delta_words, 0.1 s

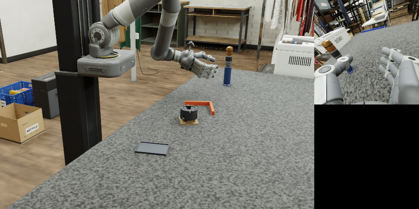R 287 421 1674, 97 24 -2, -11 37 -92, 79, tips 0 -53 176, 30 50 178, 0 50 178, -30 51 178. Base. Camera 1339, 0 36 93, 100 0 0

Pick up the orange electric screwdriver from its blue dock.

R right 11 up 6 away 28 tipnear 7 ccw 14 tipright 8 close 1t500500500i500500500m500500500r500500500 B500500500
